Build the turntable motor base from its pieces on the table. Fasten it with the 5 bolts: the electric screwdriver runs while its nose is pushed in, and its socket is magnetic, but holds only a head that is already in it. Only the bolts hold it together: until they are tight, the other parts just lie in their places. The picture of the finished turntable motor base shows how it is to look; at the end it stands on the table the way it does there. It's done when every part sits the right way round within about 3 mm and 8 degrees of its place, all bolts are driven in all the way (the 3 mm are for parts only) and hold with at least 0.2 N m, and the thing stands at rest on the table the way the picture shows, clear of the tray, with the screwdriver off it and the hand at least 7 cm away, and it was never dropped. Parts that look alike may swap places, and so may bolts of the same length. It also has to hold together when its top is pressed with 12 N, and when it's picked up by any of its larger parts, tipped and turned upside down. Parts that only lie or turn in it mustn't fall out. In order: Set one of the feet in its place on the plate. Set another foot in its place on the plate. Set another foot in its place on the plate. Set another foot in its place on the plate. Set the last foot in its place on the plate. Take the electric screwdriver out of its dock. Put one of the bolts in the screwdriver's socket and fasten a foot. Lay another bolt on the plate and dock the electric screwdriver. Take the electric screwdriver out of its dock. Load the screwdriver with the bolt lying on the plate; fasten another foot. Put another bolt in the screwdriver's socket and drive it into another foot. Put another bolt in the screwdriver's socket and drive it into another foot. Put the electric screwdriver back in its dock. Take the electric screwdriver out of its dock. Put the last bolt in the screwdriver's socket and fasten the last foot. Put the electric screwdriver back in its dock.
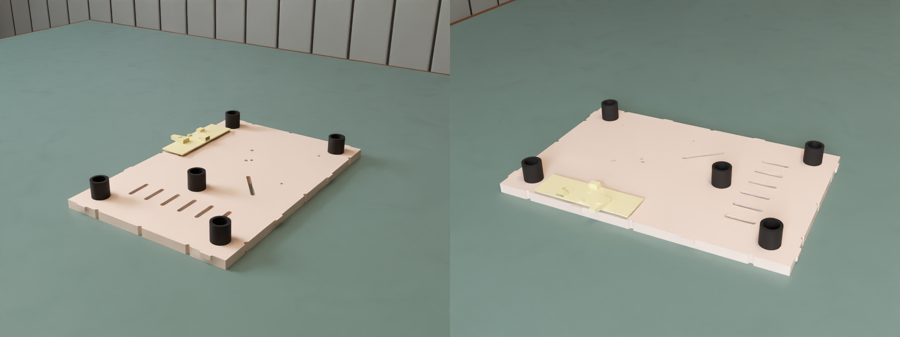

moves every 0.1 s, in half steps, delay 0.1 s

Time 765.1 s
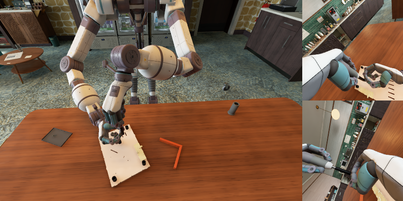C543 R464641342595479479480506402000t524550634i528567635m509556579e359617467 L466611341507600502539495592017t523462652i533419655m508430652e557597430

L500500498500538502500
L498500500500540502500
L498500500500540500500
L500500498502540500500
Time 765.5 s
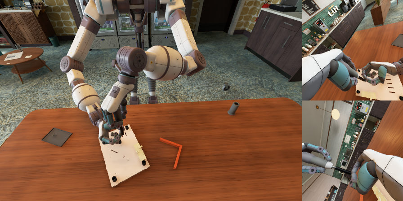C543 R464641342595479479480506402000t524550634i528567635m509556579e359617467 L466611340507600500560496580017t523462652i533419655m508430652e559596430

L502500498502540502500
L502500498502540502500
L500500500500538502500
L498500500500538500500
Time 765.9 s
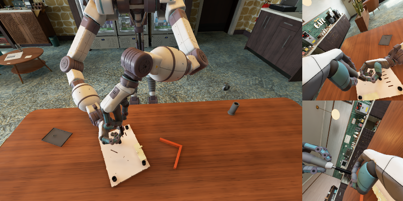C543 R464641342595479479480506402000t523550634i528567635m509556579e359617467 L466611340507600499580495560017t523462652i533419655m508430652e561593428

L498500500500536500500
L498500498502530500500
L500500500502524500500
L500498500500516500500
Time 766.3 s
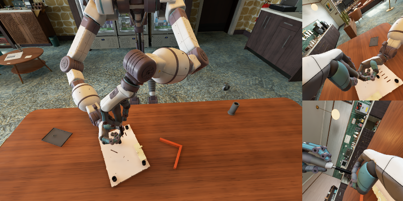C543 R464641342595479479480506402000t523550634i528567635m509556579e359617467 L465611340506600497592495539017t523462652i533419655m508430652e560590426

L500496502500510500500
hold
hold
hold
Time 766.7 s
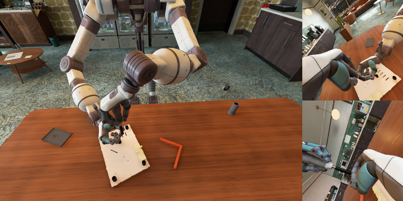C543 R464641342595479479480506402000t524550634i528567635m509556579e359617467 L465611340506600497595495531017t523462652i533419655m508430652e559589426

Lt503469488
hold
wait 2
L500496500
L500494500
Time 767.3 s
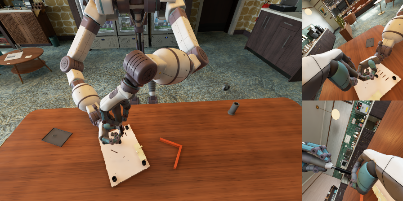C543 R464641342595479479480506402000t524550633i528567635m509556579e359617467 L465611340506600497595495531017t523462652i533419655m508430652e559589426

hold
hold
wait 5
L498498502
L498500502
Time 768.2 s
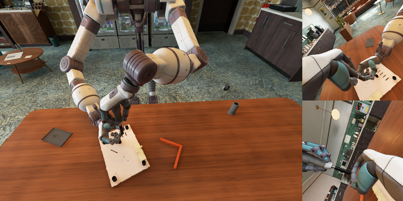C543 R464641342595479479480506402000t524550633i528567635m509556579e359617467 L465610340506600497595495531017t523462652i533419655m508430652e559589425

L498502502t504469488
L500504500
L500504500
L500506500
